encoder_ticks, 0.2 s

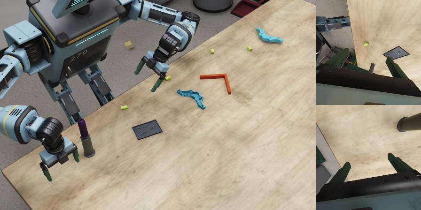R joints 120 66 -90 94 89 -89 28, 521 -429 104, 0 0 -100, 0 100 0, 110. L joints 95 44 -60 119 102 -82 -20, 405 91 139, -21 -53 -82, 98 -7 -21, 110. Torso joints 349. Base. Camera 1402 -717 1251, -53 47 -70, 69 73 -4
3412,2804,1026,3120,3065,1036,2362,110,3128,2547,1363,3399,3208,1115,1816,110,349,0,0,2048

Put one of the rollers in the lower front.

3408,2803,1025,3118,3065,1039,2361,110,3190,2475,1277,3392,3186,1130,1749,110,351,0,0,2048
